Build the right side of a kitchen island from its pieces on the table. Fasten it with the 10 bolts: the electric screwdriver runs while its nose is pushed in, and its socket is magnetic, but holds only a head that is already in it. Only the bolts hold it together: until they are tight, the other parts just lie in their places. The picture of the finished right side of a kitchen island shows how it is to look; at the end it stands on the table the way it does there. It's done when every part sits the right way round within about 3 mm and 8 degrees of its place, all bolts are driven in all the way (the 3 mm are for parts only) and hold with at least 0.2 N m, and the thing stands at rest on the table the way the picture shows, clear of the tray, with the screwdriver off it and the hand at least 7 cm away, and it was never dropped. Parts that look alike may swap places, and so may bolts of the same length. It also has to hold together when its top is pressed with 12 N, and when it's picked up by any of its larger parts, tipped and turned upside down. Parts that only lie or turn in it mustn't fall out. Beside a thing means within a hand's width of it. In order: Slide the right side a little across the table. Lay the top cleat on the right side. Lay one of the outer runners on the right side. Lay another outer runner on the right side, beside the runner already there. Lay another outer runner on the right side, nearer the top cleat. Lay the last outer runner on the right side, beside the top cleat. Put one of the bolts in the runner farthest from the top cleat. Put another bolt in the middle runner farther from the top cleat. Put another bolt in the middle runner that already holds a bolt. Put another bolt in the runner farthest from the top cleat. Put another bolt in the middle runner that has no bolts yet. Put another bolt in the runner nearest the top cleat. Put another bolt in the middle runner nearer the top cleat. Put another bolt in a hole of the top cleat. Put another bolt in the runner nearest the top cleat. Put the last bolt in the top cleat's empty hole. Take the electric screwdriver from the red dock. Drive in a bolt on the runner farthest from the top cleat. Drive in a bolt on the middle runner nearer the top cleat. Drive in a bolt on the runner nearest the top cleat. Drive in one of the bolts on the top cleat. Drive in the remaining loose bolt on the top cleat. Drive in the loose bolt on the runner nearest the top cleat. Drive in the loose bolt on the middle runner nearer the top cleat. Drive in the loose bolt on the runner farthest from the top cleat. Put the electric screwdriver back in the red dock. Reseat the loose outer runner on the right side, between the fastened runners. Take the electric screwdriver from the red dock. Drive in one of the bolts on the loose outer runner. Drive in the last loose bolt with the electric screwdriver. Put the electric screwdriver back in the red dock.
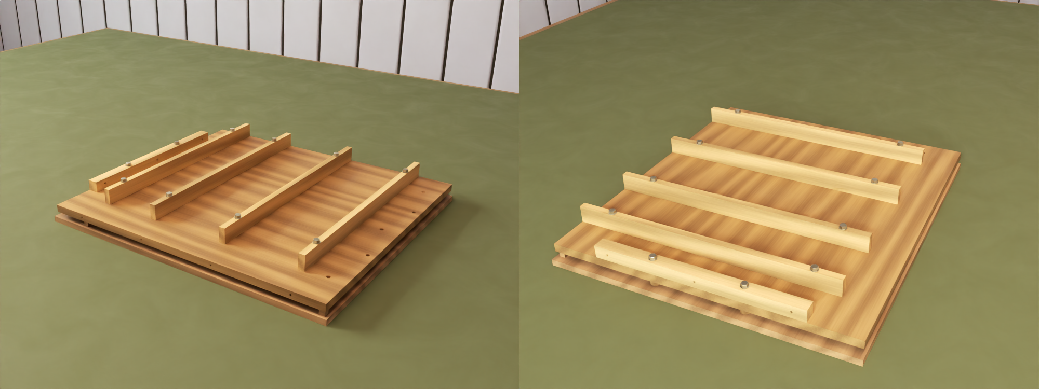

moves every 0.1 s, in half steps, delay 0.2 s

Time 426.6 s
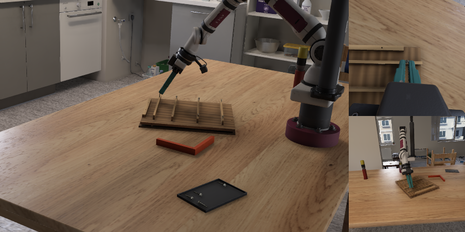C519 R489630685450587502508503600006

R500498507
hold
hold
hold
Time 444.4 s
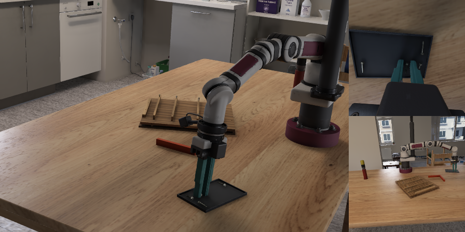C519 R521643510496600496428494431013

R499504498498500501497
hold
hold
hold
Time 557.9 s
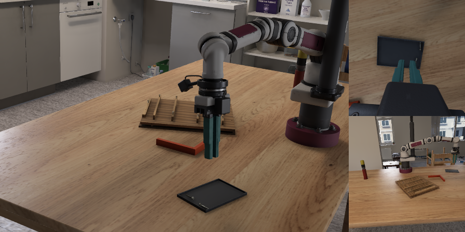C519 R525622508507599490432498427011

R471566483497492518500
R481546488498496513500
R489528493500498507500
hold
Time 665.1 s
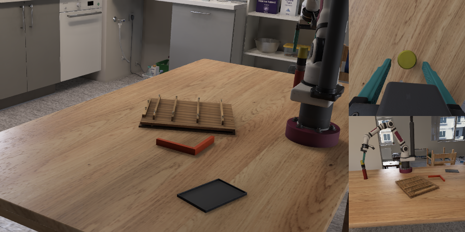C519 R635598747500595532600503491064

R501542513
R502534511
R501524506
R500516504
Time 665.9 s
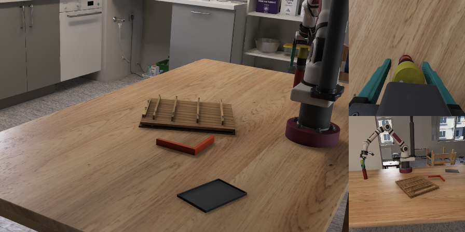C519 R636611751500595532600503491064

hold
R500500500500500500460
R500500500500500500460
R500500500500500500460
hold
R500500500500500500460
R500500500500500500490
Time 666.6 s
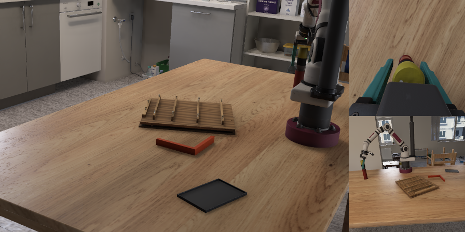C519 R636611751500595532600503491041

R500500500500500500490
R500500500500500500490
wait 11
R500494500
R500484500
R500468500
R500452500
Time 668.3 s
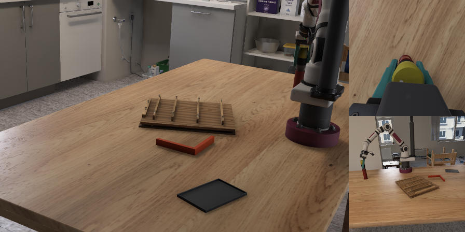C519 R636610751500595532600503491038

R501438502
R501428502
R501424502
R500424500
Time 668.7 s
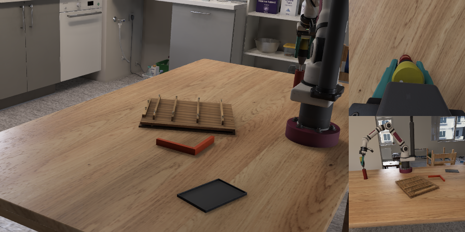C519 R636598751500595532600503491038

R500430500
R500440500
R500456500
R500470500
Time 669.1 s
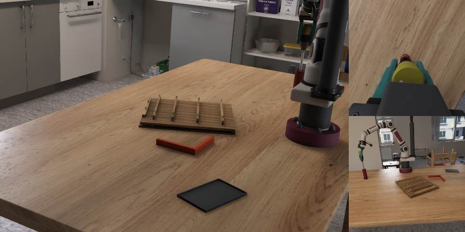C519 R636584751500595532600503491038

R500484500
hold
hold
hold
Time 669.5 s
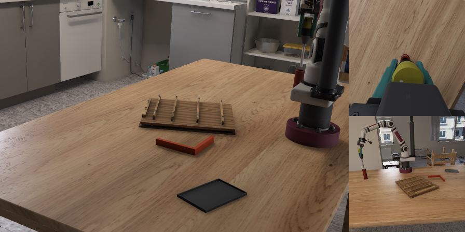C519 R636580751500595532600503491038

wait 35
R490498499
R479500497
R458502493498498501500
R439502489
R417502481
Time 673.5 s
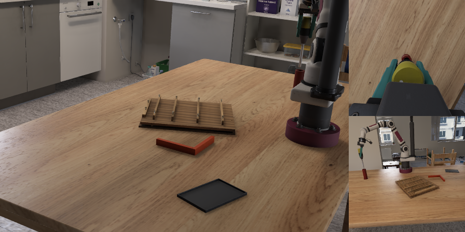C519 R633581751500595532600503491038

R405504476501496502500
R398506469
R397506463499496503500
R398508457498496501500
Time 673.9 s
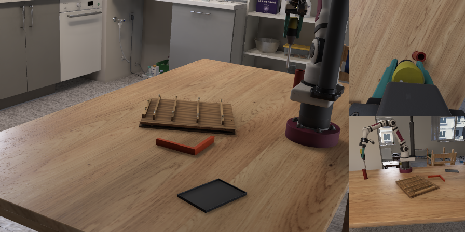C519 R615582747500595532600503493038

R398508453498494501500
R402508448
R403508442499496503500
R407510438499496503500
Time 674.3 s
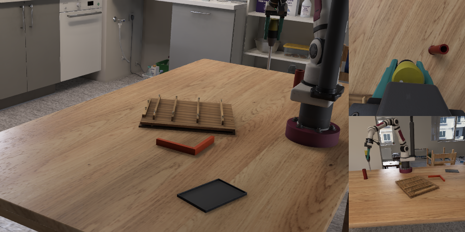C519 R594584737499595532600502496038

R411508433498494501500
R415508428
R419508426497496502500
R423508421498496504500
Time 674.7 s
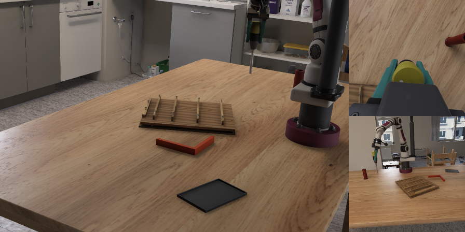C519 R576586724498595532600502498038

R428508415497496502500
R434510409498494501500
R439510406
R446510402498496501500
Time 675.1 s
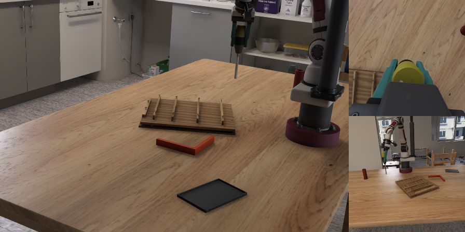C519 R560588708497595532600503501038

R451510398497496502500
R457510397497494502500
R465510395496494500500
R473510392496494500500
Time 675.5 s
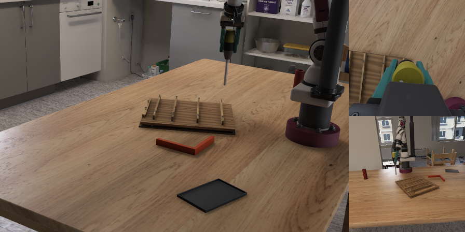C519 R549590687496595532600503504038

R480510388
R489510387498496501500
R495512390497494499500
R504514401
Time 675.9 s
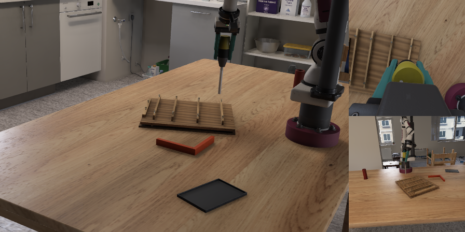C519 R544592665495595532600503507038

R509514412496496500500
R510514433
R508512453497498499500
R506510475
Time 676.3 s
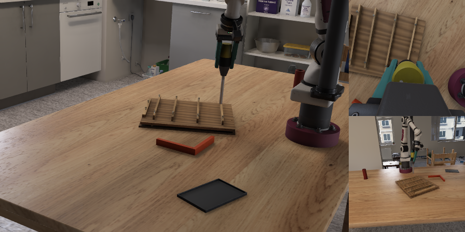C519 R545595646493595532599504511038

R503508489
hold
hold
hold
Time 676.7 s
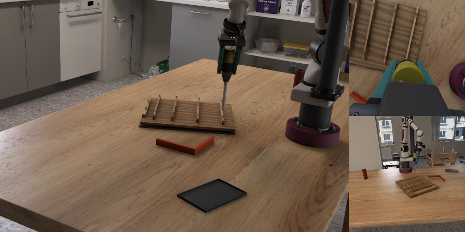C519 R546597641493595531599503511038

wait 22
R502500499
R501504497
R501508497
R499510498
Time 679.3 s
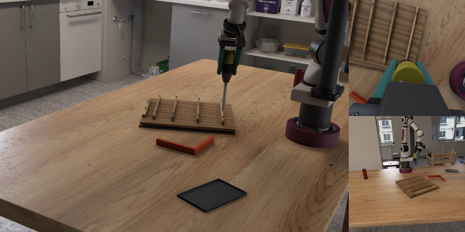C519 R546598641493595531599503511038

R498508497
R500508496
R501508497
R502504499
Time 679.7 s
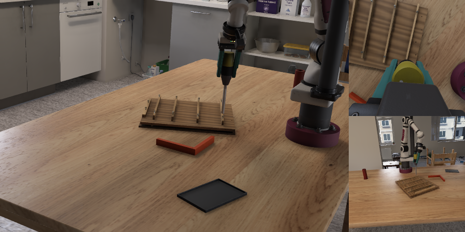C519 R546600640493595531599503511038

hold
hold
hold
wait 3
R500502500
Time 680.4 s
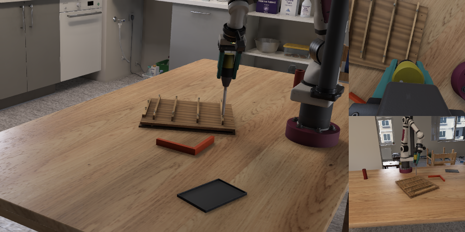C519 R546601640493595531599503511038

R500504500
hold
R499500498
hold
hold
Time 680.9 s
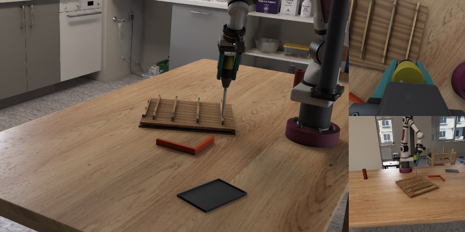C519 R546601640493595531599503511038

R500502500
hold
hold
R500504500
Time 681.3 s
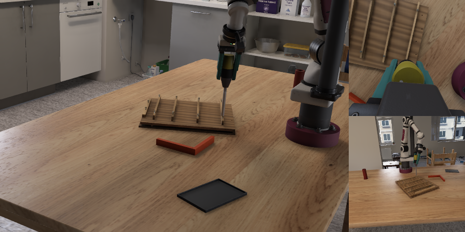C519 R546601640493595531599503511038

R500506500
R500506500
R500506500
R502508499
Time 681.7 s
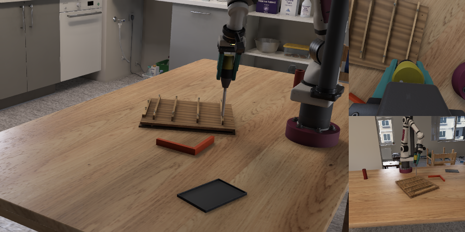C519 R545602640493595531599503511038

R502508499
R502508499
hold
hold
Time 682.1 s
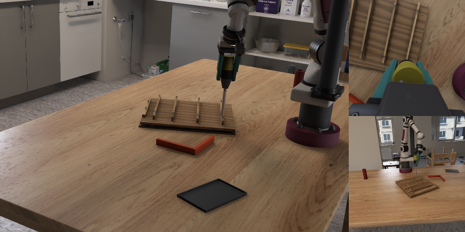C519 R546602640493595532599503511038

hold
hold
hold
hold
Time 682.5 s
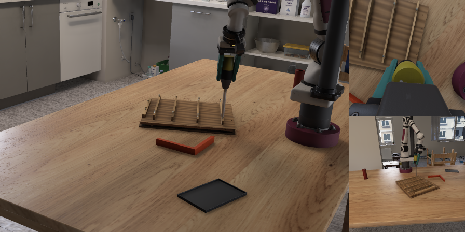C519 R546603640494595531599503511038

R500506500
hold
hold
hold
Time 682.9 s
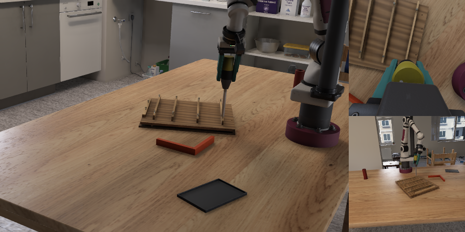C519 R546603640494595531599503511038

hold
hold
hold
hold
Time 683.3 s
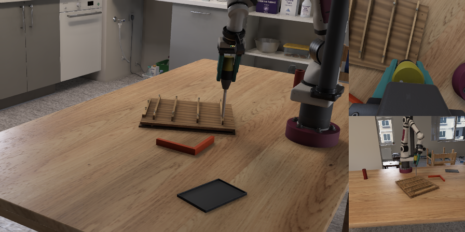C519 R546603640494595531599503511038

hold
hold
R500506500
hold
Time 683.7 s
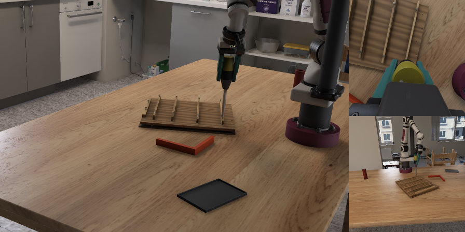C519 R546603640494595531599503511038

hold
hold
hold
hold
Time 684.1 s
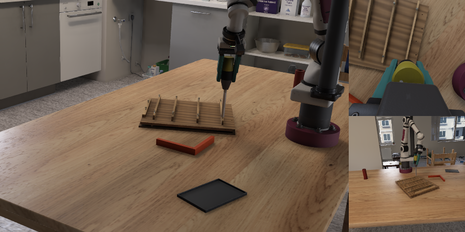C519 R546603640494595531599503511038

hold
hold
hold
hold
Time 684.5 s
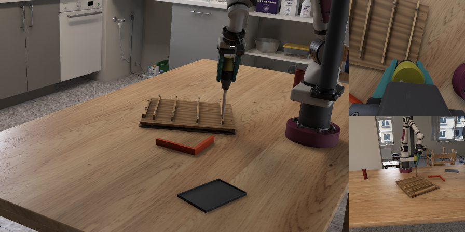C519 R546603640494595531599503511038

hold
hold
R500506500
hold
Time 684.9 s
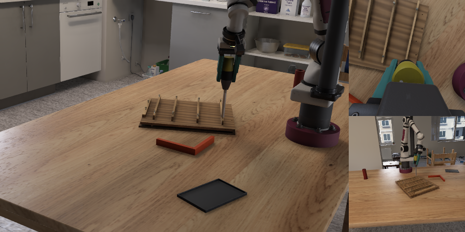C519 R546603640494595531599503511038

hold
hold
hold
hold
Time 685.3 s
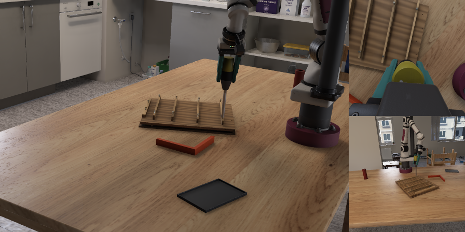C519 R546604640494595531599503511038

hold
hold
R500506500
hold
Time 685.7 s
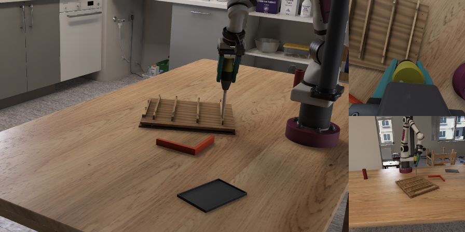C519 R546604640494595531599503511038

hold
hold
hold
hold
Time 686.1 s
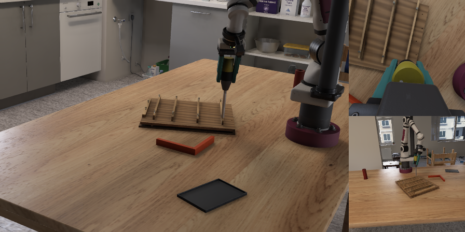C519 R546604640494595531599503511038

hold
hold
R500506500
hold
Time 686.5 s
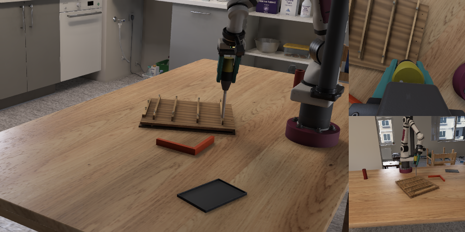C519 R546604640494595531599503511038

hold
hold
hold
hold
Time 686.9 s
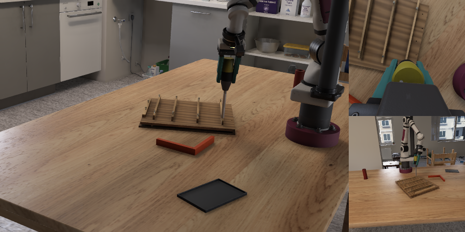C519 R546604640494595531599503511038

hold
R499506498
hold
hold
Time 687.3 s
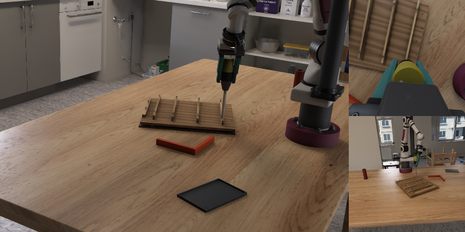C519 R546604640494595531599503511038

hold
R498504501
hold
R500506500
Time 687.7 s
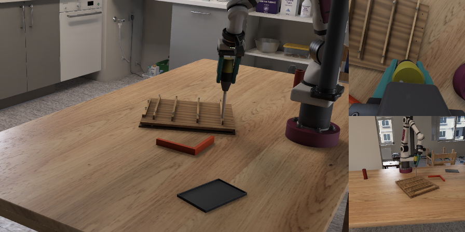C519 R546604640494595531599503511038

hold
hold
hold
hold
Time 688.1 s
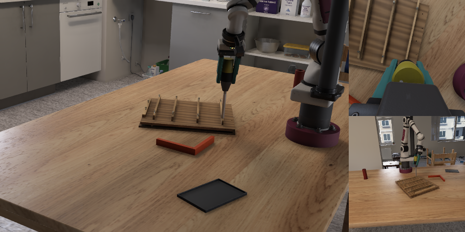C519 R546604640494595531599503511038

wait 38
R500504500498498501500
R500504500498496501500
R500502500498496501500
R500500500500496500500
R500496500500496500500
R500494500498496501500
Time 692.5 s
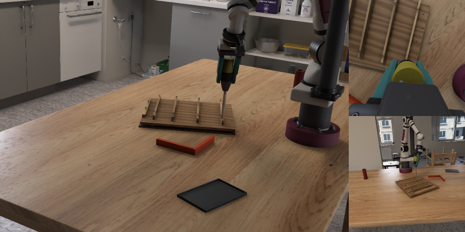C519 R546604640493595531599503513038

R500490500
R499482498
R493474500
R487472501
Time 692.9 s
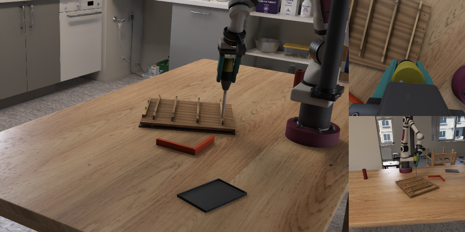C519 R546603640492595530599503515038

R469472503
R450474503501502502500
R433482506501504502500
R425492509
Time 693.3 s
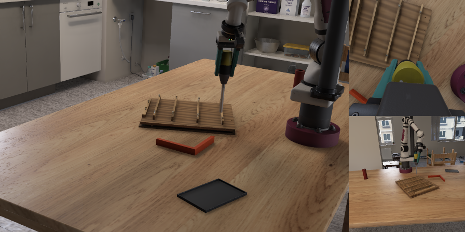C519 R541597640492595530599503515038

R434500508501502502500
R450504507
R472504504499500503500
R488504500
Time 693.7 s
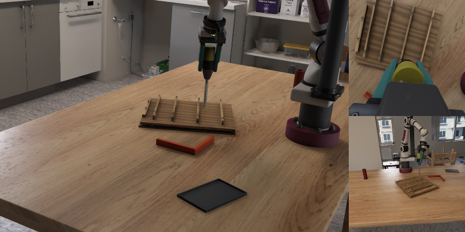C519 R527596642493595530599503513038

R497502499
hold
hold
hold
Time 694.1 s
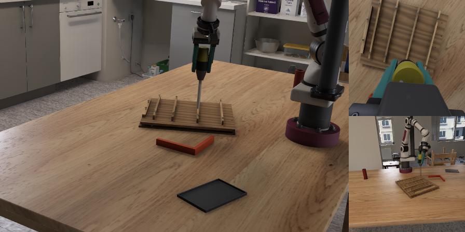C519 R525597642492595530599504513038

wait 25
R500502500
R499506498
R501510497
R500510496
R500508496
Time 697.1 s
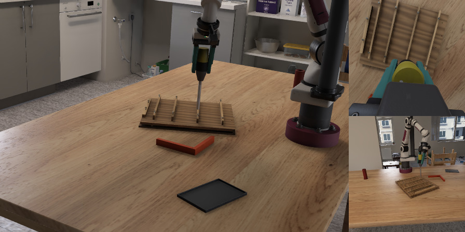C519 R525598642492595530599504513038

R499508498
hold
hold
R501498497
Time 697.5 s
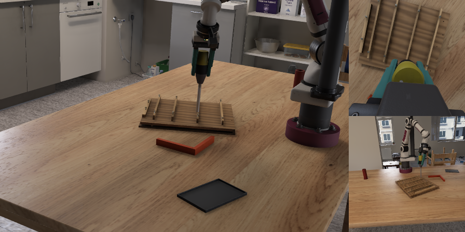C519 R525601641492595530599504513038

hold
hold
hold
hold
